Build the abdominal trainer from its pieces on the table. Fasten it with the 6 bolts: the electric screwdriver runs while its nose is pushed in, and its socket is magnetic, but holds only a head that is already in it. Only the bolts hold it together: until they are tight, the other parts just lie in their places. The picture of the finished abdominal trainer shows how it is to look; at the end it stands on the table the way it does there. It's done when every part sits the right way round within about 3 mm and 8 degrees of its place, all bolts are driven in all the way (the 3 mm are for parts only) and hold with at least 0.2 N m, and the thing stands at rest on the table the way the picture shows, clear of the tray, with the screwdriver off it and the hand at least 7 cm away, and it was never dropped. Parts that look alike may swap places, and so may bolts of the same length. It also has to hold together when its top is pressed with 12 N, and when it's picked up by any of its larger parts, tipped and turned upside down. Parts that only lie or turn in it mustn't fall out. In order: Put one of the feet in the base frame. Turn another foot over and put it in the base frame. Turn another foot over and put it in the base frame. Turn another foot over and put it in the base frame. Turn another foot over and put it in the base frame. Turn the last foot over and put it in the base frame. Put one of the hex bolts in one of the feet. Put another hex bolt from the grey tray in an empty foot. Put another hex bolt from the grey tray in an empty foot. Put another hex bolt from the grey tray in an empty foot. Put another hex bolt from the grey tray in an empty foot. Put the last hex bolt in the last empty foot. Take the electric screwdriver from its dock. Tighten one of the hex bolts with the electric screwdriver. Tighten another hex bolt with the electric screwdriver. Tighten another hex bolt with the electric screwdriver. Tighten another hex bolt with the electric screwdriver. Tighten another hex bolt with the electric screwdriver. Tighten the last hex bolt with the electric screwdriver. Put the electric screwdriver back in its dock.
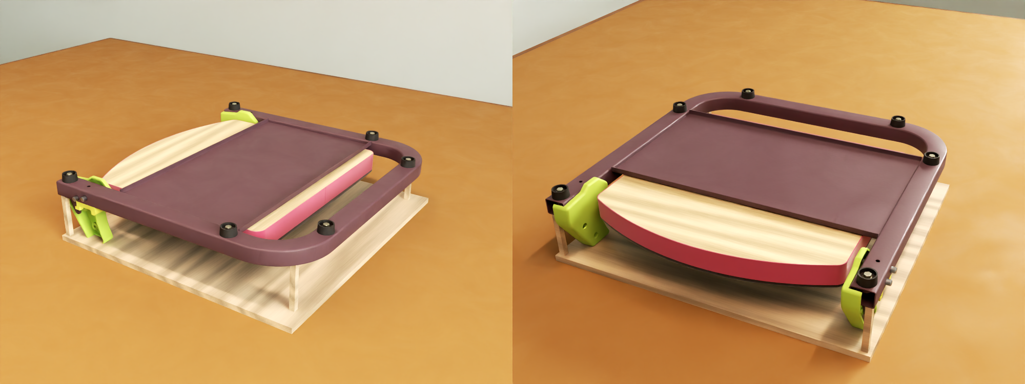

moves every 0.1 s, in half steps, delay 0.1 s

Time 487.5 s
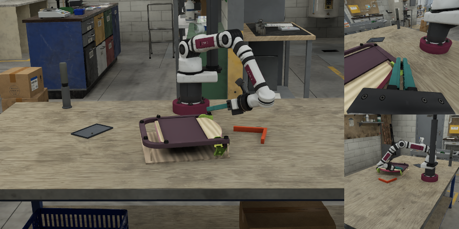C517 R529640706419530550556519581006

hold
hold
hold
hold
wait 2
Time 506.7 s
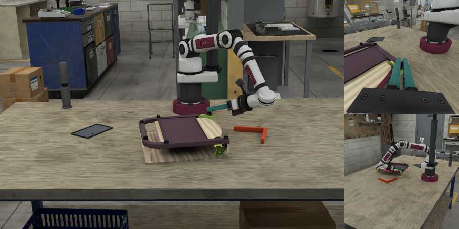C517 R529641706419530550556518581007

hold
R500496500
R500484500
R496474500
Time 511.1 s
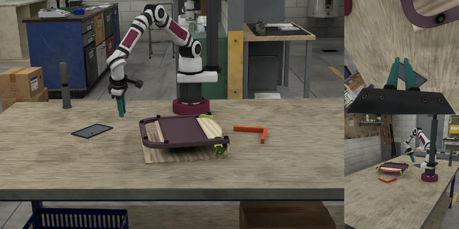C517 R443644705499591541470539413013

R460510495487536510500
R462512494488536512500
R462512494488534512500
R460510495487534510500
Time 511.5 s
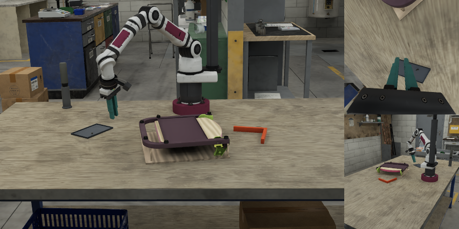C517 R435646704502594533445529421013

R461512497487536510500
R461512497488536512500
R461512497488536512500
R461514497487536510500
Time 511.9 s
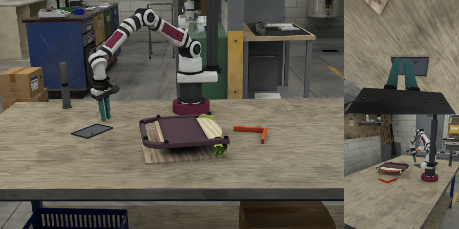C517 R427648703502597525425518436013

R461514497487536510500
R464516498489534509500
R467516499489530509500
R470518497491526508500
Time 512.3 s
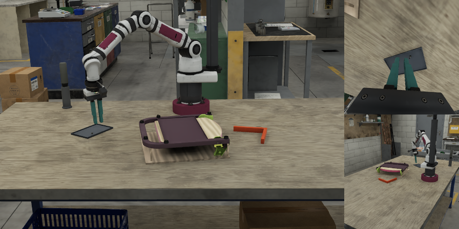C517 R419652703501599516410508457013

R475522496492522507500
R480526498494518506500
R487528498
R492522498498504501500
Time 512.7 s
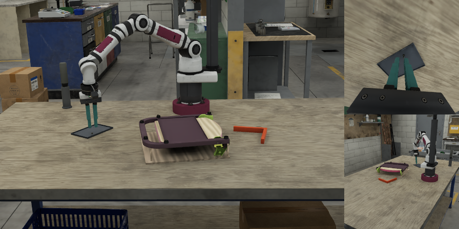C517 R414656702499599511404502472013

R497512499
R500504500
hold
hold
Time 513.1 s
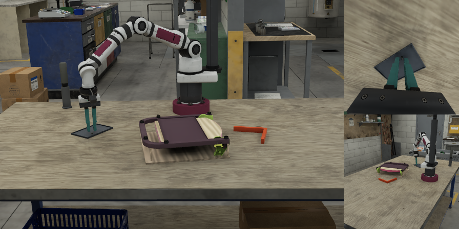C517 R413659702499600510403502474013

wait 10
R500500500500496500500
R500502500500492500500
R499504498500488500500
R499504498500486500500
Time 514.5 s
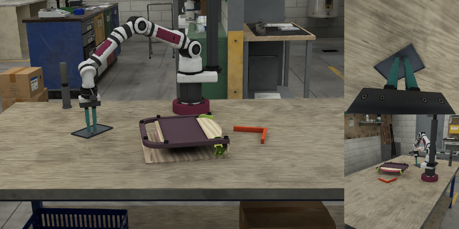C517 R413659702499600510404502471013

R499504498
R500506500
R500508500
R501508502
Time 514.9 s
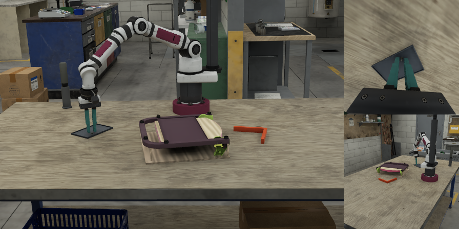C517 R413661702498600510406502465013

R500506500
R500506500
R500506500
R500506500
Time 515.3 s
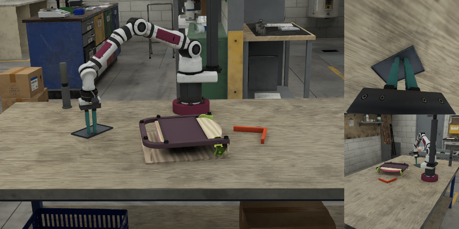C517 R413662702498600510406502466013

R500506500
R500500500
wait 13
R500500500500500500494
hold
hold
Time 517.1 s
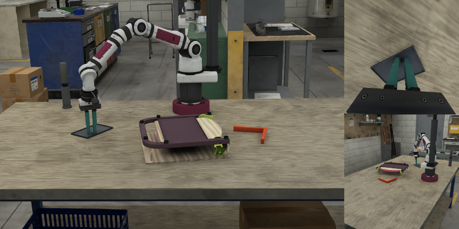C517 R413662702498600510406502466013

hold
hold
R500500500500498500497
hold
hold
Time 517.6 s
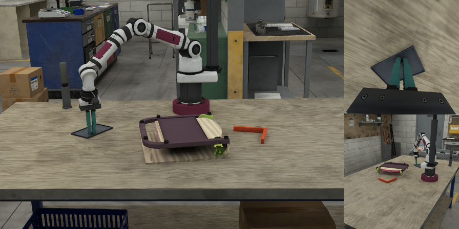C517 R413662702498600510406502465006

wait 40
R500498500
R500488500
R499480503
R493484508
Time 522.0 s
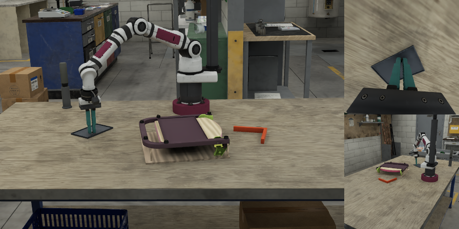C517 R413661702498600510406502465006

R487496517
R487506517
R491510512
R496506505
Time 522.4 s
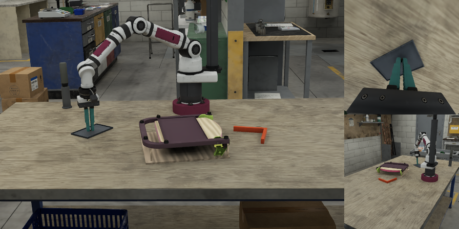C517 R411660705498600510406502465006

hold
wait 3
R500502500
R498506501
R498508501
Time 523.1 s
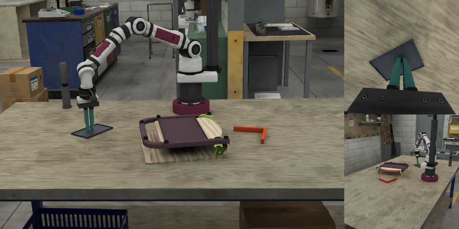C517 R410661705498600510406502465006

R500506500
R500504500
R502504499
hold
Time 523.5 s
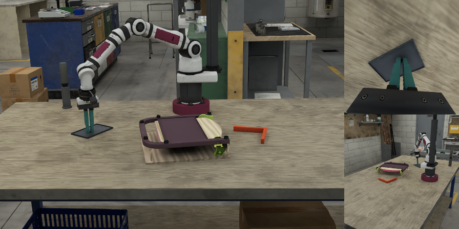C517 R410662705498600510406502465006

R500500500
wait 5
R500500500500500500505
hold
hold
hold
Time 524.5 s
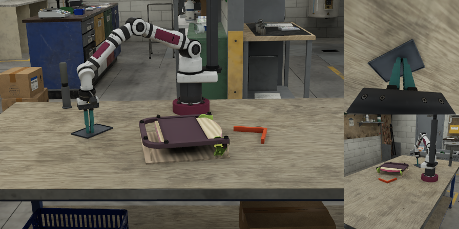C517 R410662705498600510406502465007

hold
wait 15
R503498501
R503490501
R500480500500500500505
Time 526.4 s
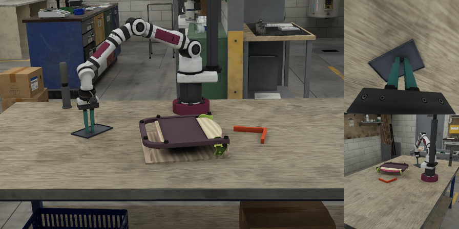C517 R410662705498600510406502465011

R499474498
R501472495
R506484490500500500497
R505500485
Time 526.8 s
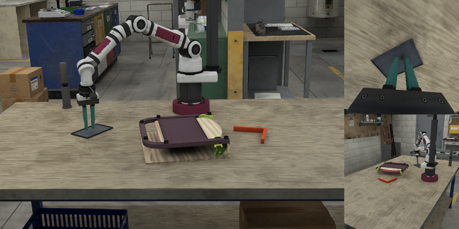C517 R411657705498600510406501465016

R503512489
R501516495
R500512500
hold
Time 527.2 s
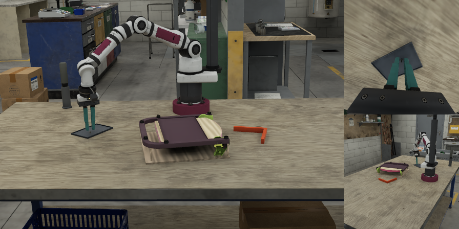C517 R411659703498600510406502465013

hold
hold
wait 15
R500502500500496500500
R500506500500492500500
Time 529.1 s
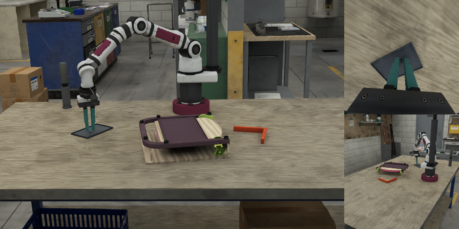C517 R411659703498600510406501465013

R500508500500492500500
R501508502
R503508501
R502508499
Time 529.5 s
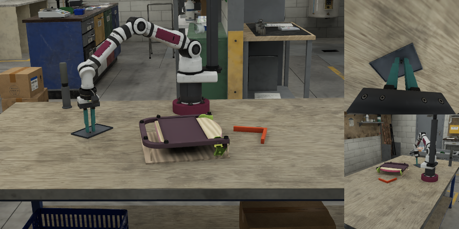C517 R411661703497600509408501461013

R499508498
R500506500
R500506500
R500504500
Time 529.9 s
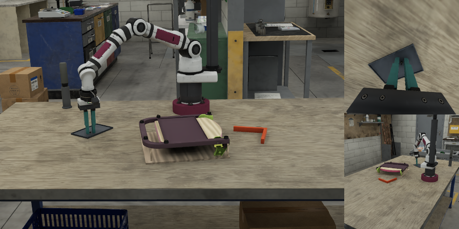C517 R411662703498600509408501461013

R500500500
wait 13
R500500500500500500487
hold
hold
hold
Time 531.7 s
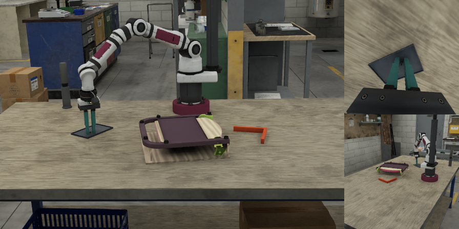C517 R411662703497600509408501461009

hold
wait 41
R500492500
R500482500
R503468498
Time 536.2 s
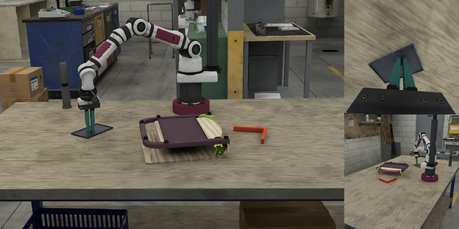C517 R411661703497600509408501461006

R507458496499500498500
R524452486494496494500
R549446474490492487500
R572448460485490483500
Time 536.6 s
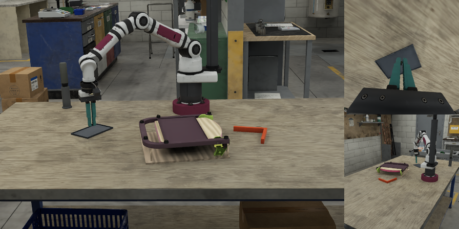C517 R415652701499600506409502459006

R585454448483488480500
R593462446481486476500
R601466446479486475500
R604466449479486475500
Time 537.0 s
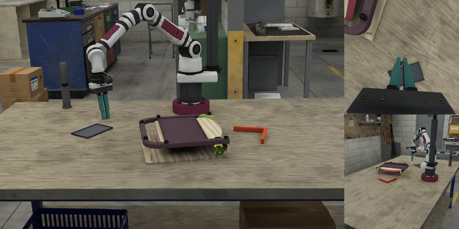C517 R433643690513599495414508450006

R604468449479484475500
R606470448479484475500
R608474444478484474500
R608478444478484474500
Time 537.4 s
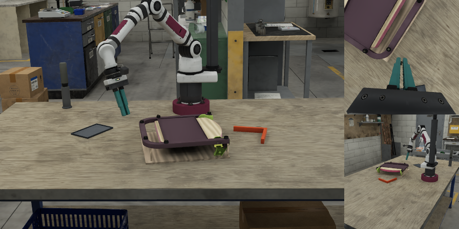C517 R454637679529594483421513440006

R609478446478486474500
R606480448479486475500
R605482446479484475500
R602484445476484475500
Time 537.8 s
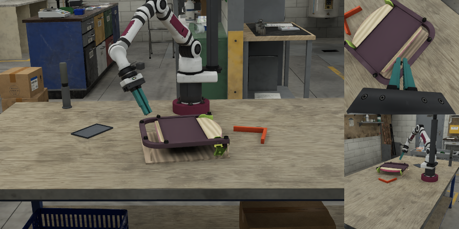C517 R477633667546585474431516430006

R601482443476486475500
R601484443478486474500
R602490445478484474500
R603492447476484475500
